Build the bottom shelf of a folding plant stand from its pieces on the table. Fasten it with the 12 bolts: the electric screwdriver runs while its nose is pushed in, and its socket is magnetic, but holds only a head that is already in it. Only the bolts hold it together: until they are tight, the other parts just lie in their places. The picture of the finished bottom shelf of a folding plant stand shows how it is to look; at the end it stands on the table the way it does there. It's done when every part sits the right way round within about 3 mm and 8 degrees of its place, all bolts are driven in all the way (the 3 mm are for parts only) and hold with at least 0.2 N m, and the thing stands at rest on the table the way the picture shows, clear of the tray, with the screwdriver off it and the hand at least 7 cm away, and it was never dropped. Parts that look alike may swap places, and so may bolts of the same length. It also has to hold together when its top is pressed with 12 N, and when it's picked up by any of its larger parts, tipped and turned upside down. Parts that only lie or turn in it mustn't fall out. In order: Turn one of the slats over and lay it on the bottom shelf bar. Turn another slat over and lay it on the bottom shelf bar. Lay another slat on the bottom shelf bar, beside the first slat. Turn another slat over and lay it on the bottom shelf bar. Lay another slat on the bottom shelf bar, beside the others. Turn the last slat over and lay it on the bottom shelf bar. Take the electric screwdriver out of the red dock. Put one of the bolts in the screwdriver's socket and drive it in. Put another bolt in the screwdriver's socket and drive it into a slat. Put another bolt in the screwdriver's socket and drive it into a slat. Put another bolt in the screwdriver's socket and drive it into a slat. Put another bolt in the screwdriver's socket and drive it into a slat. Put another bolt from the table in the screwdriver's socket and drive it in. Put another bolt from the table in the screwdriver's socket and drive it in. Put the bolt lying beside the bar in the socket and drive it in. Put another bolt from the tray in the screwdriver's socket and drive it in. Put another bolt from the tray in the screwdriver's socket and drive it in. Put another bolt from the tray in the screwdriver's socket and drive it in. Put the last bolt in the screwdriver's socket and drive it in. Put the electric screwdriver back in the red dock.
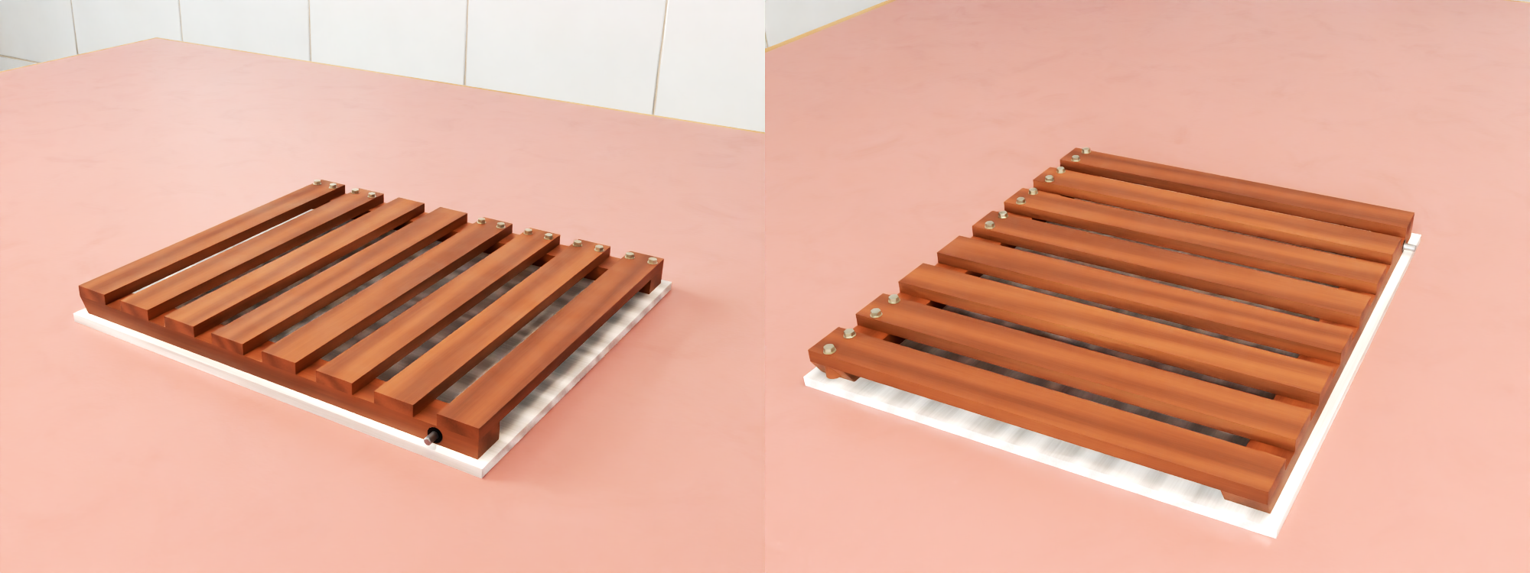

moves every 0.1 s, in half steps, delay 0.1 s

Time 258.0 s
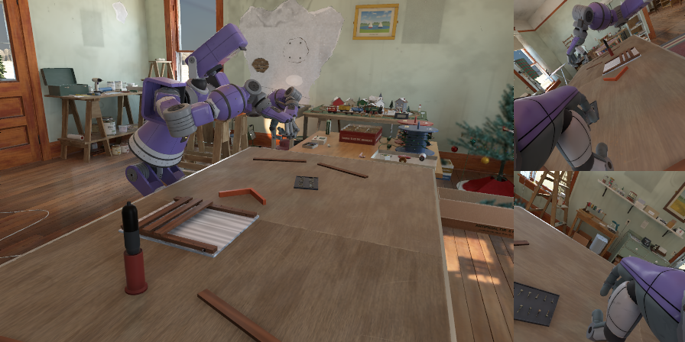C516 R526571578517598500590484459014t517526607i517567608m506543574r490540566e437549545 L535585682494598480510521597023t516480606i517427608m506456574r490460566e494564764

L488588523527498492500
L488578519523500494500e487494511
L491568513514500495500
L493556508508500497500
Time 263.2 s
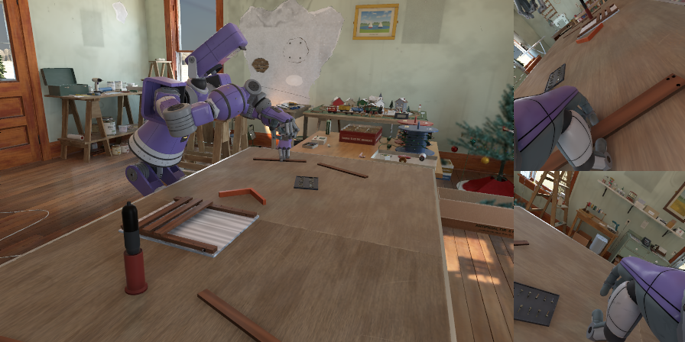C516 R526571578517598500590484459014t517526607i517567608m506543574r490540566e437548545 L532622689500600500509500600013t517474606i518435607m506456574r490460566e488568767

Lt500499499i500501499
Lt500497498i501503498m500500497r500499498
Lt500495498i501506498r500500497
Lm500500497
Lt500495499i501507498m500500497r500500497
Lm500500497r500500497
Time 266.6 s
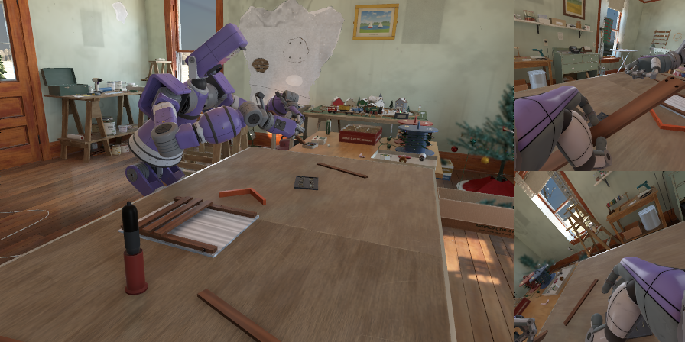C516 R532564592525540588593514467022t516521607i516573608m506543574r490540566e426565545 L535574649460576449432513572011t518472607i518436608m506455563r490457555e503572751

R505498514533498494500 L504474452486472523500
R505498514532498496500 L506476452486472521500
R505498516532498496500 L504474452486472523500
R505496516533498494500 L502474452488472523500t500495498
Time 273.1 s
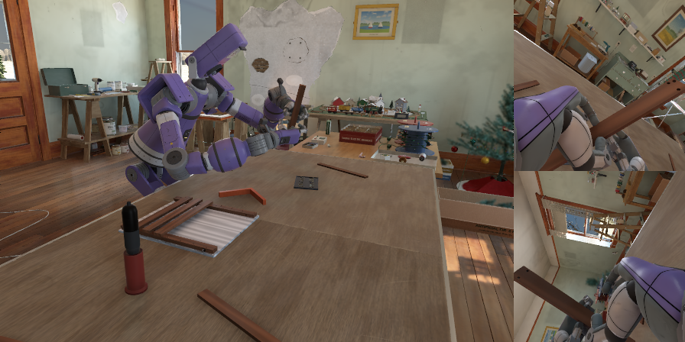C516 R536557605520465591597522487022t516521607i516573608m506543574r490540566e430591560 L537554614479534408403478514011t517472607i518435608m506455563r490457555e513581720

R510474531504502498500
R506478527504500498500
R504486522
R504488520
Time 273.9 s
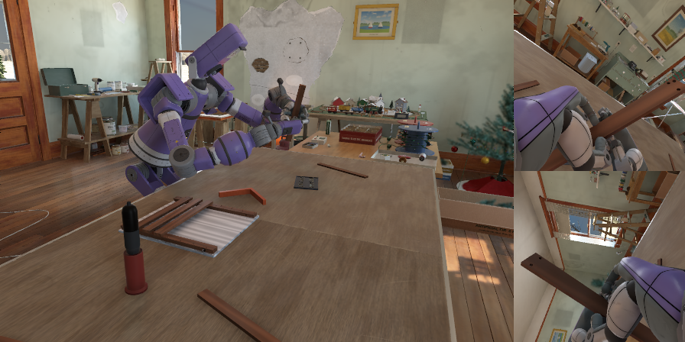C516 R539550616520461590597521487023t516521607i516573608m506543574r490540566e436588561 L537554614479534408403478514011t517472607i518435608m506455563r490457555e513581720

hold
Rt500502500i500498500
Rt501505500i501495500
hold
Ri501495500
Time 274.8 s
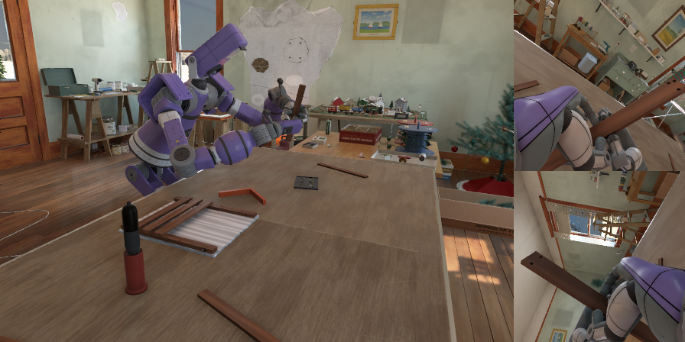C516 R539549616520461590597521487013t517526607i517565608m506543574r490540566e436588561 L537554614479534408403478514011t517472607i518436608m506455563r490457555e513581720

Rt500500499i500499499
Rt500502498i501497498m500500499r500500499
Rt500504498i501494497m500500497r500500497
Rt500505498
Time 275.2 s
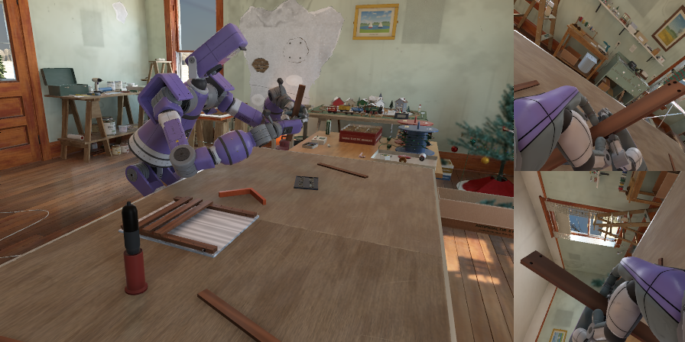C516 R539549616520461590597521487012t517527606i518564608m506543574r490540566e436588561 L537554614479534408403478514011t517472607i518436608m506455563r490457555e513581720

Rt501505499i501493498m500500497r500500497
Rm500500497r500500497
Rm500500497
Rt500505498m500500497r500500497
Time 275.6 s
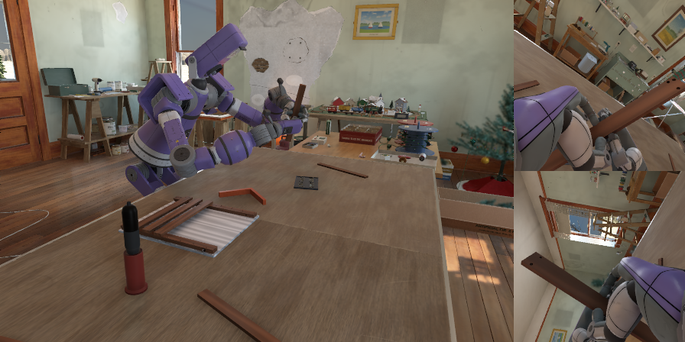C516 R539549616520461590597521487011t517528607i518564608m506543570r490540562e436588561 L537554614479534408403478514011t517472607i518436608m506455563r490457555e513581720

Ri501493497m500500497r500501497
Rm500500497
Rm500500497r500501497
Rm500500497r500501498
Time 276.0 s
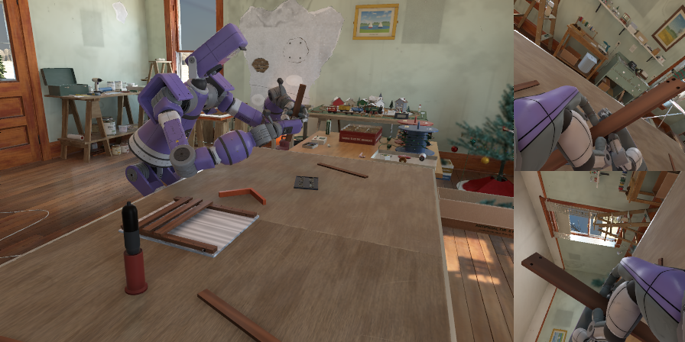C516 R539549616520461590597521487011t517528607i518564608m507543566r490541558e436588561 L537554614479534408403478514011t517472607i518435608m506455563r490457555e513581720

Rm500501498
Rr500501499
Rm500501499
Rm500501499 Lt500496498
Lt500498499i500503499
Lt500501500i500499500
hold
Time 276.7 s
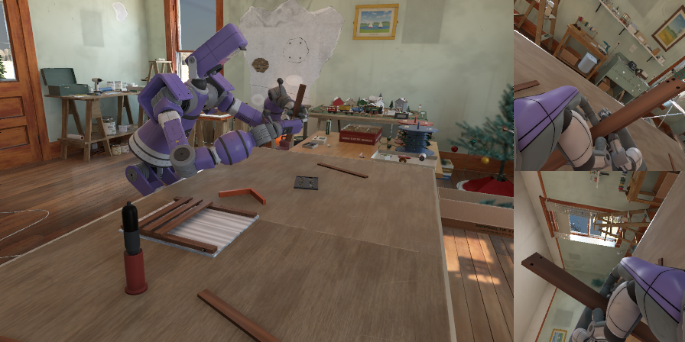C516 R539549616520461590597521487011t517528607i518564608m506545563r490543556e436588561 L537554614479534408403478514011t517472607i518435608m506455563r490457555e513581720

Lt500502500i500498500
Lt500503500i500498500
Lt499505501i499496500
Lt499507501i499493500m500501505r500502504
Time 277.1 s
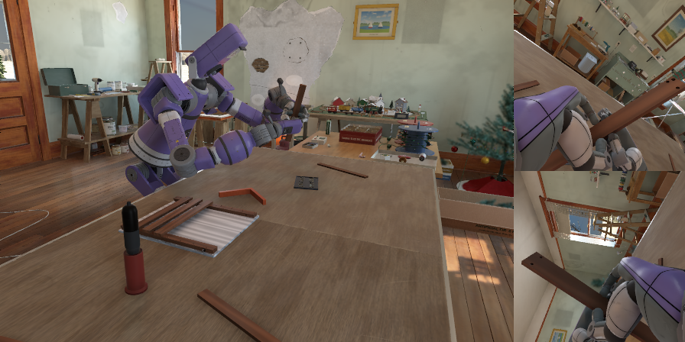C516 R539549616520461590597521487011t517528607i518564608m506545563r490543556e436588561 L537554614479534408403478514015t517474607i518433608m506455563r490457555e513581720

Lt499504500m500501506r500501505
Lt500502499i500497499m500500506r500500507
Lm500500506r500501506
L501498508m500500505r500501505
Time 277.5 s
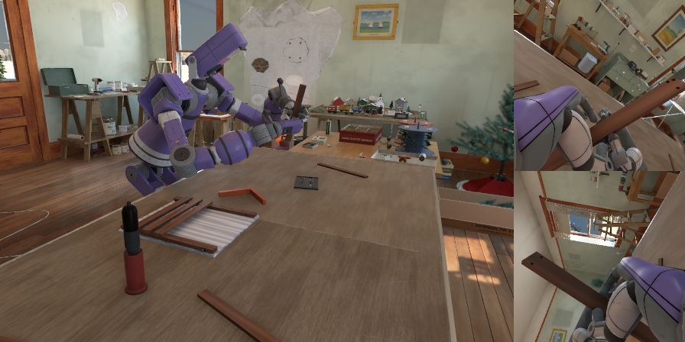C516 R539549616520461590597521487011t517528607i518564608m506545563r490543556e436588561 L537554614479534408403478514023t516479607i517427608m506456568r490458560e513581720

L504494520m500501504r500502503
L509486541r500501502e499484540
L511480559m500500501
L517474569
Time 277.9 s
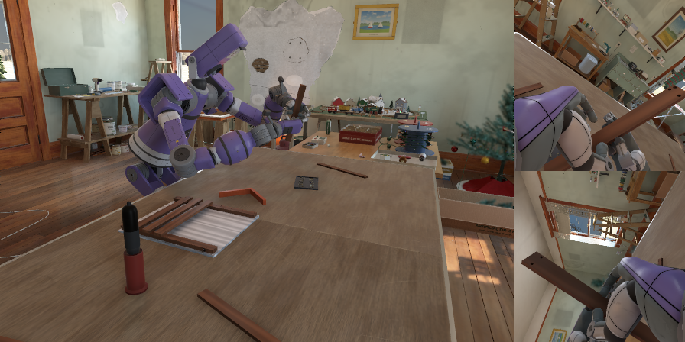C516 R539549616520461590597521487011t517528607i518564608m506545563r490543556e436588561 L539552621479534408403479514022t517479606i517427607m506457574r490460566e512579724

L517472571
L518466578
L517462586
L517460588
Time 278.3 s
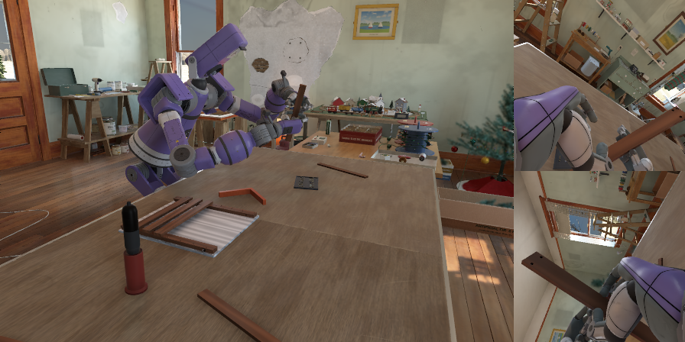C516 R539549616520461590597521487011t517528607i518564608m506545563r490543556e436588561 L542546637479534408403478514023t517479606i517427607m506456574r490460566e510574738

L518462582
L517472566
L513482543502500500500
L506490523
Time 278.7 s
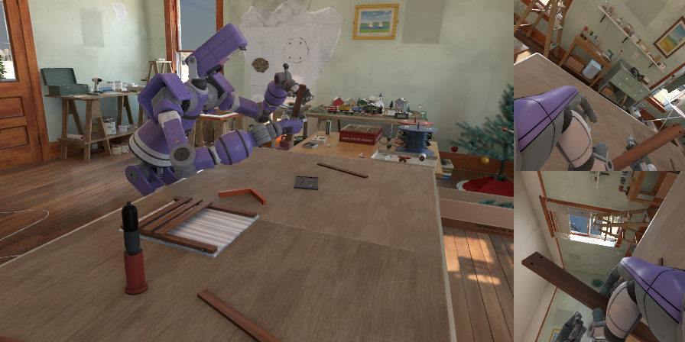C516 R539549616520461590597521487011t517528607i518564608m506545563r490543556e436588561 L546538653479534408403478514023t517479606i517427607m506456574r490460566e505568750

hold
hold
hold
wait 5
B499498500
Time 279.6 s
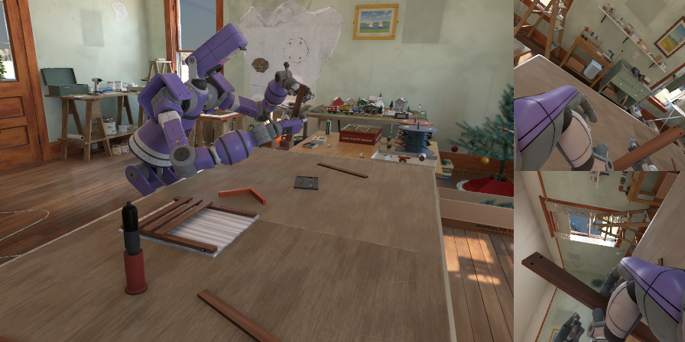C516 R539549616520461590597521487011t517528607i518564608m506545563r490543556e436588561 L546538655479534408403478514023t517479606i517427607m506456574r490460566e505567751

B498494500
B497490500
B496485500
B494481500
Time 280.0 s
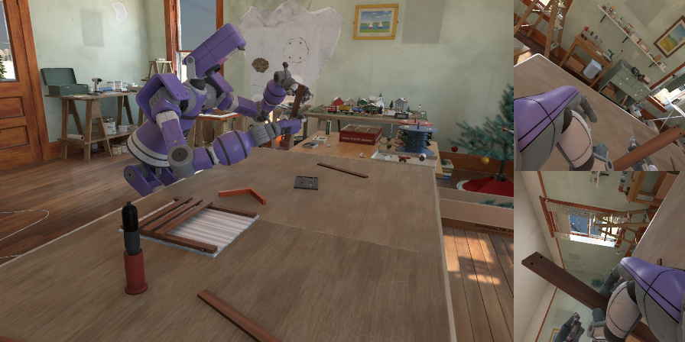C516 R537549614520461590597521487011t517528607i518564608m506545563r490543556e434588559 L544538652479534408403478514023t517479606i517427607m506456574r490460566e503567750

B493477500
B492474500
B491471500
B490468500
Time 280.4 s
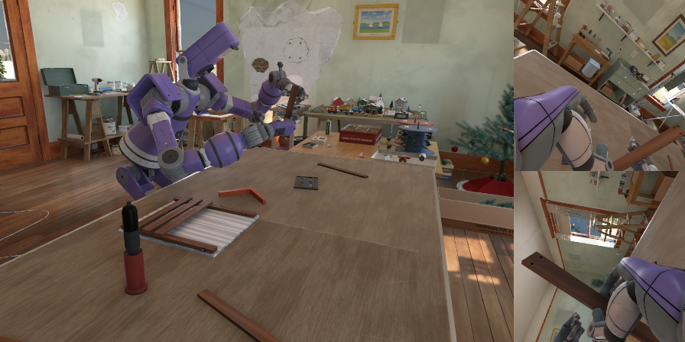C516 R530549605520461590597521487011t517528607i518564608m506545563r490543556e428588552 L537538644479534408403478514023t517479606i517427607m506456574r490460566e497567742

B489466500
B489464500
B489463500
B489462499
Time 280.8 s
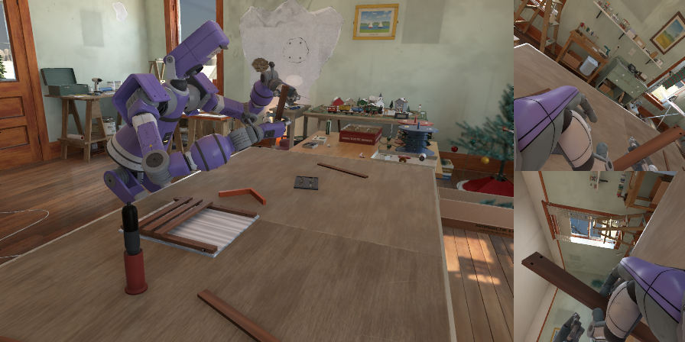C516 R520549594520461590597521487011t517528607i518564608m506545563r490543556e418588540 L527538632479534408403478514023t517479606i517427607m506456574r490460566e487567730

B488462499
B488462500
B489463500
B489464500
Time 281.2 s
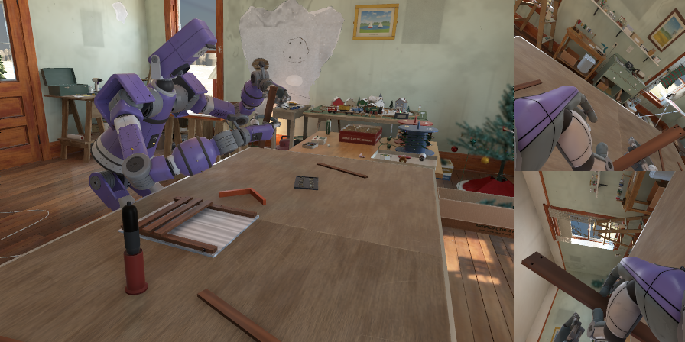C516 R508549580520461590597521487011t517528607i518564608m506545563r490543556e407588527 L516538619479534408403478514023t517479606i517427607m506456574r490460566e476567717

B489467500
B490470500
Ri502492496 B491472500
B492474500
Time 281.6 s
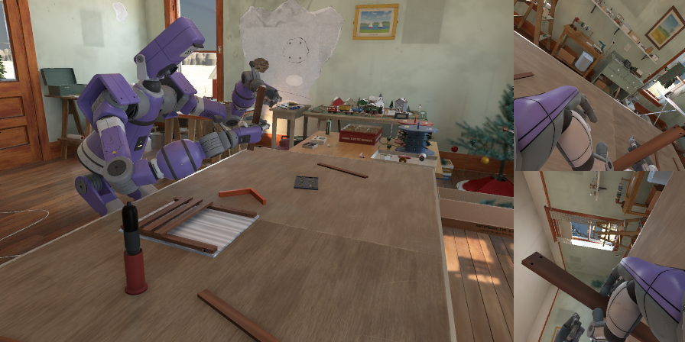C516 R499549569521461590597521487011t517528607i518564608m506545563r490543556e397588515 L506538608479534408403478514023t517479606i517427607m506456574r490460566e466567706

B494478500
B495481500
B496486500
B497491500
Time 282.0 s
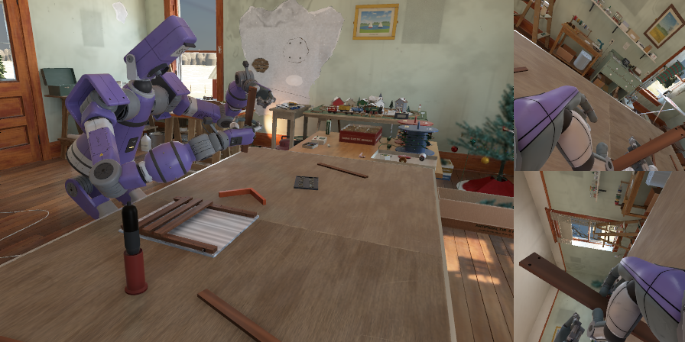C516 R493549562521461590597521487011t517528607i518564608m506545563r490543556e390588508 L500538600479534408403478514023t517479606i517427607m506456574r490460566e459567698

B498495500
hold
hold
hold
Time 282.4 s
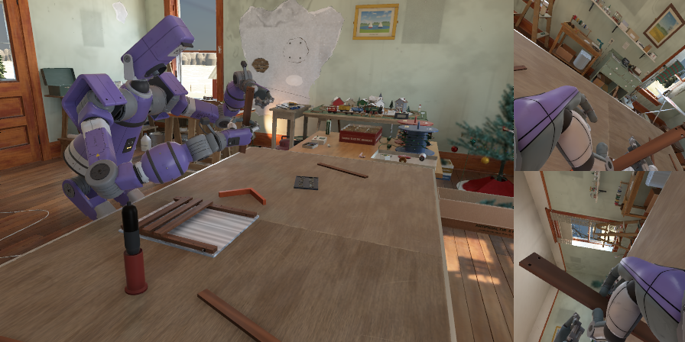C516 R491549560521461590597521487011t517528607i518564608m506545563r490543556e388588505 L499538599479534408403478514023t517479606i517427607m506456574r490460566e457567696

hold
hold
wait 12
R496506494494500502500
R491512485486500503500
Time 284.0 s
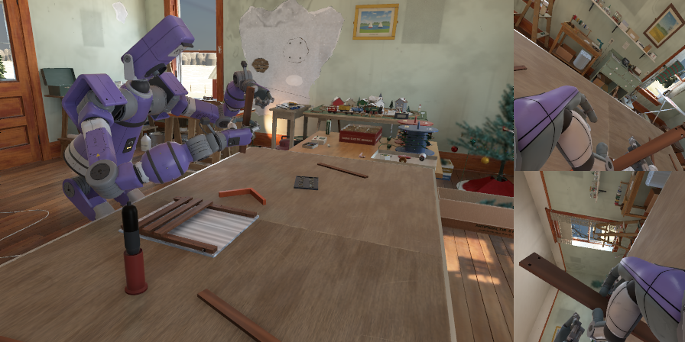C516 R491549560521461590597521487011t517528607i518564608m506545563r490543556e388588505 L499538599479534408403478514023t517479606i517427607m506456574r490460566e458567696

R484518475477498506500
R481524464469496508500
R477528458465498509500
R477530456463498509500
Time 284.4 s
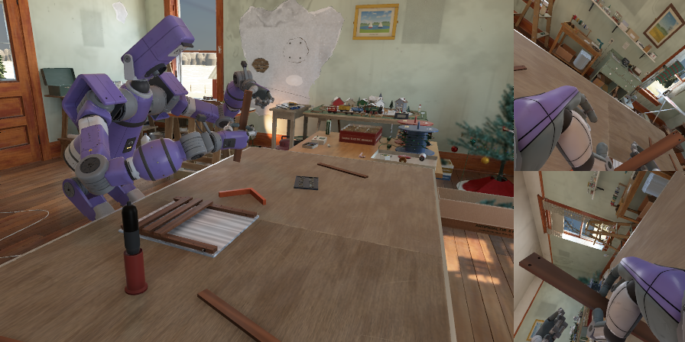C516 R488555554521479596596522484011t517528607i518564608m506545563r490543556e384583500 L499538599479534408403478514023t517479606i517427607m506456574r490460566e458567696

R477528458463496509500
R481528460465496509500
R479532458463498509500
R477532460463498509500
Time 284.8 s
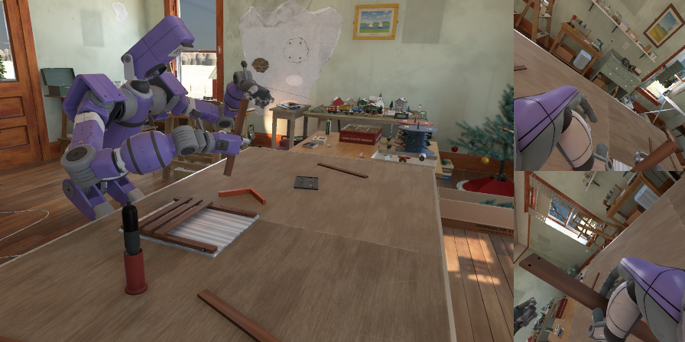C516 R484561546520504598595524480011t517528607i518564608m506545563r490543556e379574493 L499538599479534408403478514023t517479606i517427607m506456574r490460566e457567696

R479530462463496509500
R481528462463496509500
R479530462463498509500
R477530462465498509500
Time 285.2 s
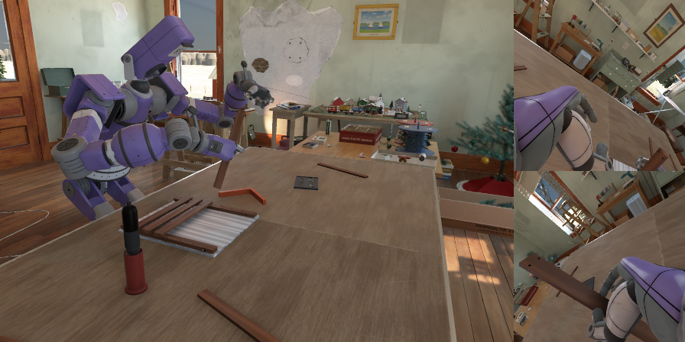C516 R478570537516534592594524475011t517528607i518564608m506545563r490543556e375567490 L499538599479534408403478514023t517479606i517427607m506456574r490460566e457567696

R479530462465496509500
R479530460463496509500
R481532462463498509500
R481530462463498509500
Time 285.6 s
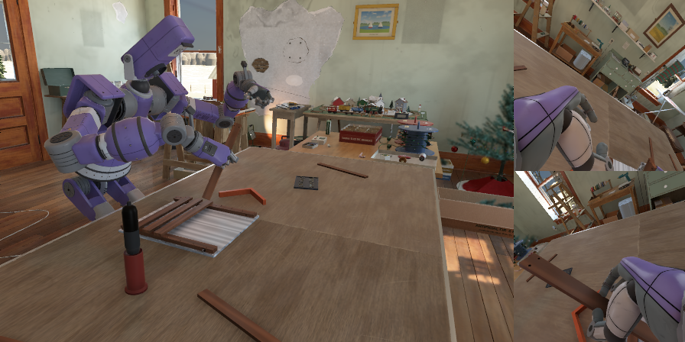C516 R473578528511558580593523470011t517528607i518564608m506545563r490543556e372562488 L499538599479534408403478514023t517479606i517427607m506456574r490460566e458567696

R481530464463498509500
R479530464463498509500t501505498
R479530466465496509500
R479532464463496509500e492482495
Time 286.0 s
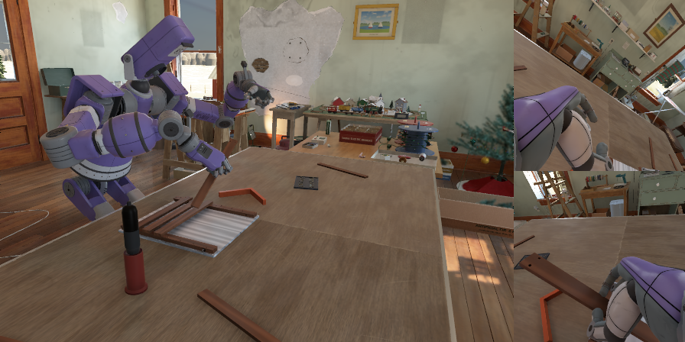C516 R469585519506578562592521465011t518528607i518564608m506545563r490543556e371559487 L499538599479534408403478514023t517479606i517427607m506456574r490460566e458567696

R479534466463498509500
R478532468463498509500
R478532468463498509500
R481532466465498509500
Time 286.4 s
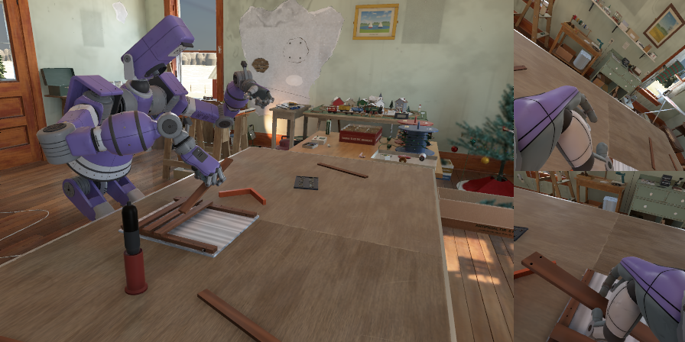C516 R464593511499592539591517462011t518528607i518564608m506545563r490543556e369556486 L499538599479534408403478514023t517479606i517427607m506456574r490460566e457567696

R479536466465496509500
R479538466465496509500i500493497
R482540473469498508500
R486542479475498506500
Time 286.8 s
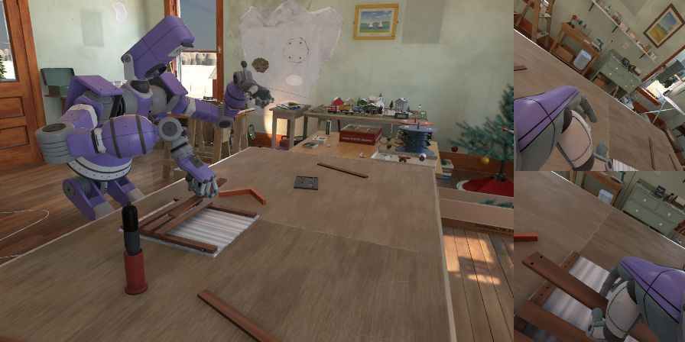C516 R459601503492599514591513460011t518528607i518564608m506545563r490543556e368556486 L499538599479534408403478514023t517479606i517427607m506456574r490460566e457567696

R491540487486500505500t499505497
R496534496494500502500
R500520500
hold
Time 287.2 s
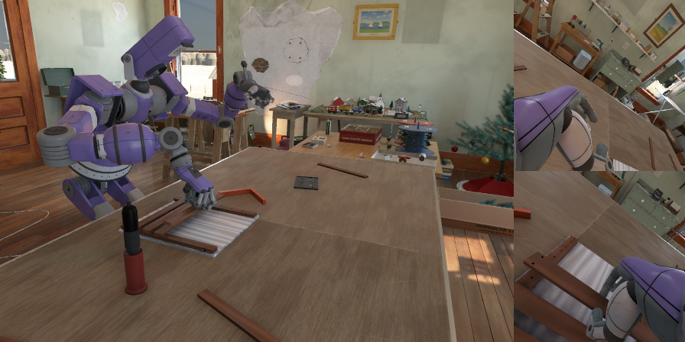C516 R458609500490599505591511460011t518528607i518564608m506545563r490543556e368558486 L499538599479534408403478514023t517479606i517427607m506456574r490460566e457567696

hold
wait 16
Rt499505497
hold
hold
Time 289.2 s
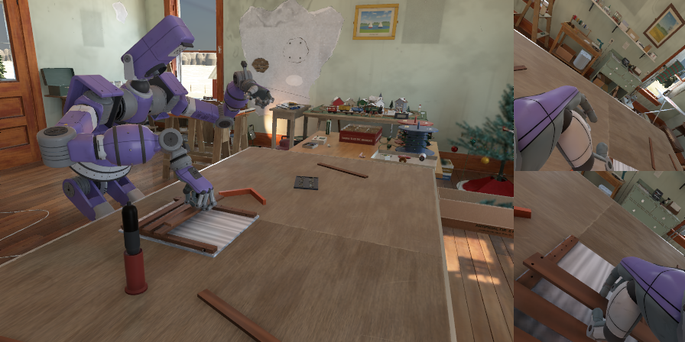C516 R458609500490599505591511460011t518528607i518564608m506545563r490543556e367559486 L499538599479534408403478514023t517479606i517427607m506456574r490460566e457567696

hold
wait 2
R500506500
R500512498502498500500
R500518496
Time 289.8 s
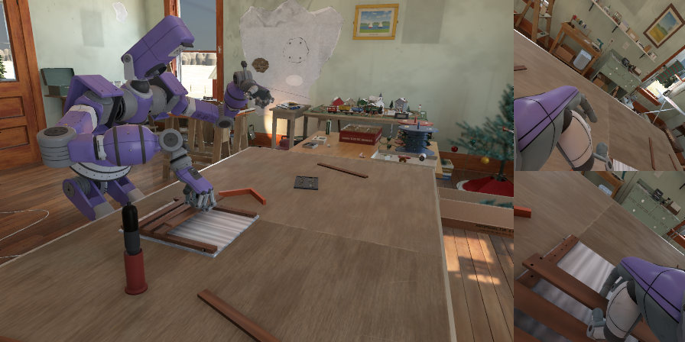C516 R458610500490599505591511460011t518528607i518564608m506545563r490543556e367559486 L499538599479534408403478514023t517479606i517427607m506456574r490460566e457567696

R500522496504498500500
R502522498504498500500
R502522498504498502500
R502514500502498500500
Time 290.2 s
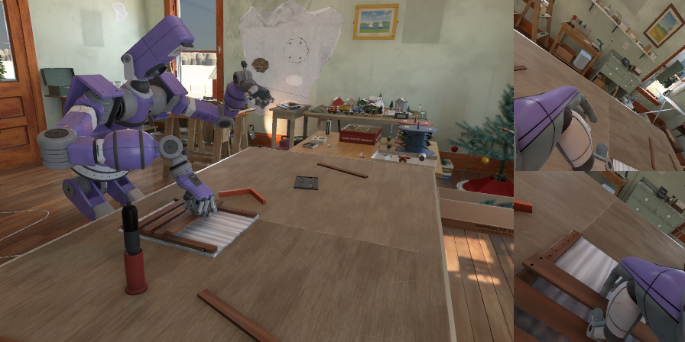C516 R458614500489599507591513462011t518528607i518564608m506545563r490543556e367560486 L499538599479534408403478514023t517479606i517427607m506456574r490460566e457567696

hold
hold
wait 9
Rt499505497
hold
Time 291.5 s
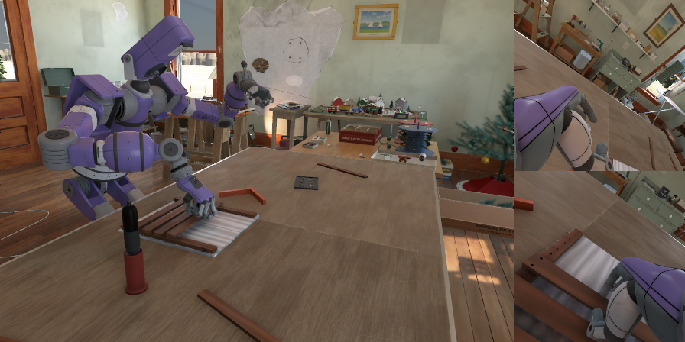C516 R458616500489599508592513462011t518528607i518564608m506545563r490543556e367561487 L499538599479534408403478514023t517479606i517427607m506456574r490460566e457567696

hold
hold
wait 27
R500502500
R500502500502502500500
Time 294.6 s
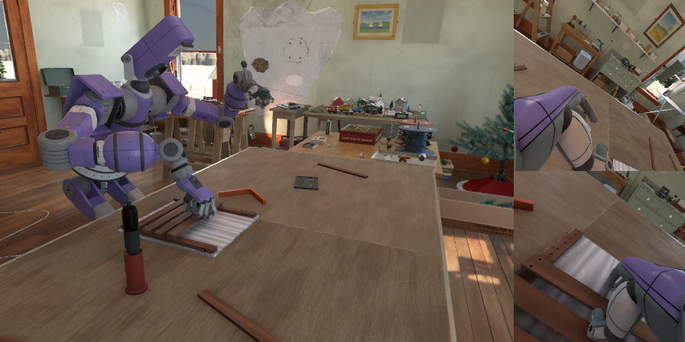C516 R458616500489599508592513462011t517528607i518564608m506545563r490543556e367561487 L499538599479534408403478514023t517479606i517427607m506456574r490460566e457567696

R500504500
R500504500
R500506500
R500506500
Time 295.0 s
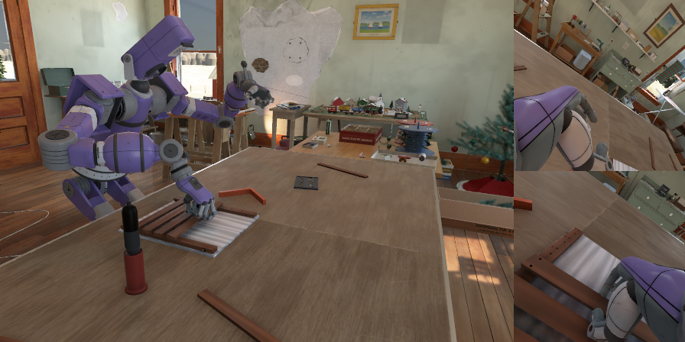C516 R458616500489599509591513462011t517528607i518564608m506545563r490543556e367561487 L499538599479534408403478514023t517479606i517427607m506456574r490460566e457567696

R500506500
hold
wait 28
R500502500500502500500
hold
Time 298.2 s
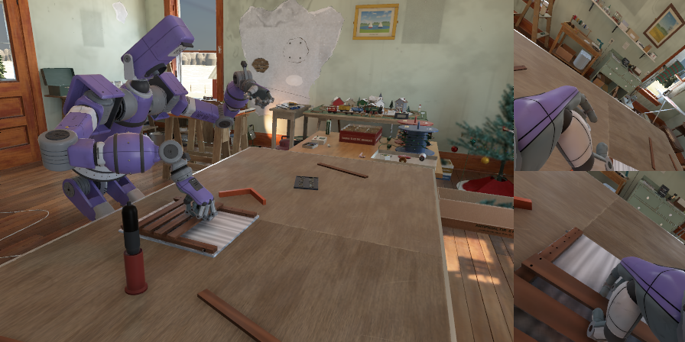C516 R458617500490599509591513461011t517528607i518564608m506545563r490543556e367561487 L499538599479534408403478514023t517479606i517427607m506456574r490460566e457567696

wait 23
R498502502
R498502502500502500500
hold
hold
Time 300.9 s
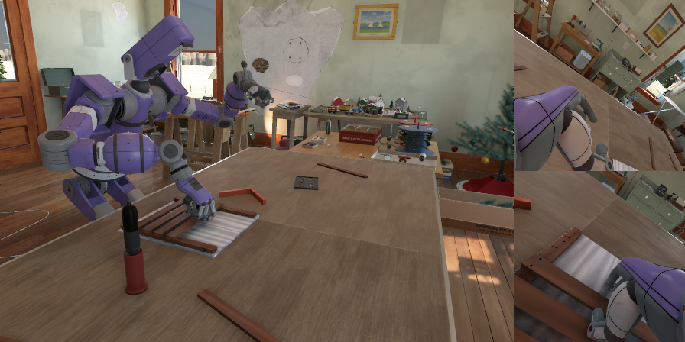C516 R458617500490599509591513461011t517528607i518564608m506545563r490543556e367561487 L499538599479534408403478514023t517479606i517427607m506456574r490460566e457567696

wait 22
R500500502
R498500502500502500500
hold
hold
R500500500
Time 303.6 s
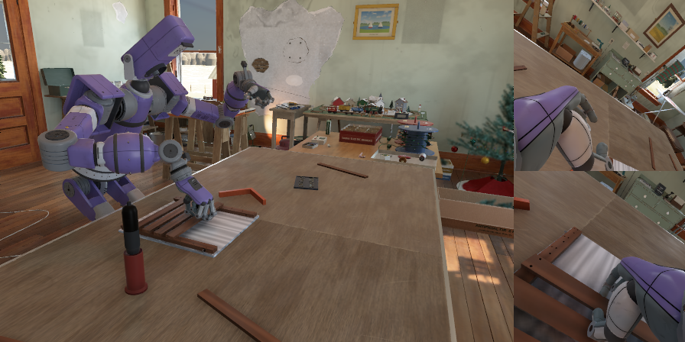C516 R458617500490599509590513459011t517528607i518564608m506545563r490543556e367561487 L499538599479534408403478514023t517479606i517427607m506456574r490460566e457567696

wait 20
Rt499503498i501494497
Rt499502499i501495498
Rt499501499m500500501r500500501
Rt499500499i501496498m500499503r500500502
Rt500500499i501498499m500500501r500500501
Rt500501500i500499500m500500499r500500499
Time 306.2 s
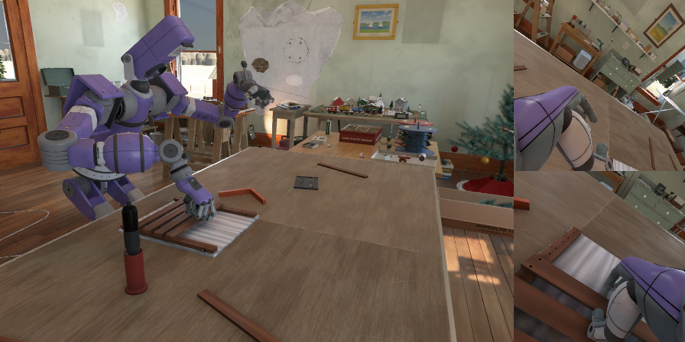C516 R458617500490599509590513459012t517528607i518564608m506545564r490543557e367561487 L499538599479534408403478514023t517479606i517427607m506456574r490460566e457567696

Rt500499500i499501500
Ri499502500
Rt500497500i500503500
Rt500498500
Rt500499500i500502500r500500501
